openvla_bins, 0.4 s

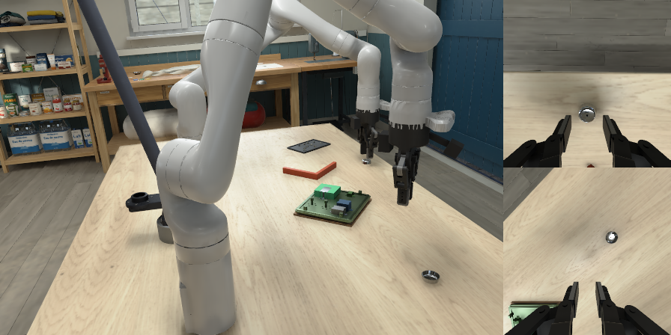R 311 47 837, 7 94 34, -52 33 -79, 25. L 394 -60 1415, 7 94 35, 17 33 -93, 45. Camera 1265, -7 -94 -34

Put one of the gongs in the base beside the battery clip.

129 129 123 128 128 128 74 128 128 128 128 128 128 135
